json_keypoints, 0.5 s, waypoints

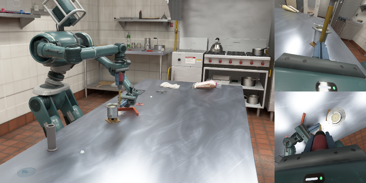R 487 -97 213, 0 -2 -100, -34 -94 1, 35. L 487 -88 70, -8 -99 -12, -100 8 1, 3. Base. Camera 1100 -1589 553, -31 92 -24, 95 32 1
{"right": {"points": [487.0, -94.9, 333.1, 496.8, -70.7, 212.8, 478.2, -122.8, 213.5]}, "left": {"points": [497.3, 31.2, 83.7, 476.1, -86.6, 69.8, 498.7, -88.5, 69.7]}, "base": [0.0, 0.0, 0.000]}

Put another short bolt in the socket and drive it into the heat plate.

{"right": {"points": [486.7, -95.5, 335.2, 490.8, -87.3, 215.1, 484.1, -106.2, 215.2]}, "left": {"points": [497.4, 31.5, 84.9, 475.7, -86.3, 71.4, 499.5, -88.3, 71.3]}}
